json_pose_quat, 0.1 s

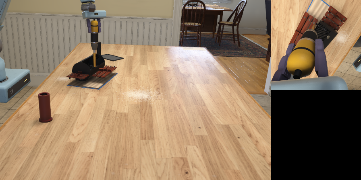R 576 -28 256, 13 -23 -96, -85 -53 1, 36. Base. Camera 832 -1459 488, -3 94 -34, 100 4 3
{"arm": {"position": [0.576, -0.028, 0.256], "rotation": [0.068, 0.866, -0.481, 0.114], "gripper": 0.036}, "base": [0.000, 0.000, 0.000]}

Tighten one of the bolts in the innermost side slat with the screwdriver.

{"arm": {"position": [0.577, -0.028, 0.256], "rotation": [0.069, 0.867, -0.481, 0.113], "gripper": 0.000}}
